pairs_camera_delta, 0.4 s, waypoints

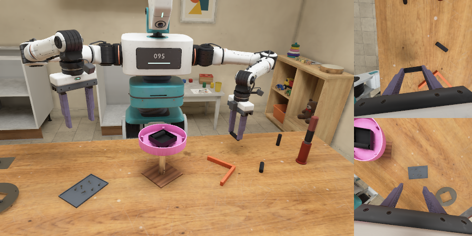R -327 7 834, -4 90 44, -70 29 -66, 68. L 267 69 1130, -4 90 44, 35 42 -84, 60. Base. Camera 655, 4 -90 -44

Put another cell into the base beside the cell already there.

R: position x=+0 y=+0 z=+0 | L: position x=-112 y=-38 z=-84 rotation rx=-1.0 ry=+21.1 rz=+10.5 grip=-10 | base forward=+0 left=+0 turn_left=+0.0
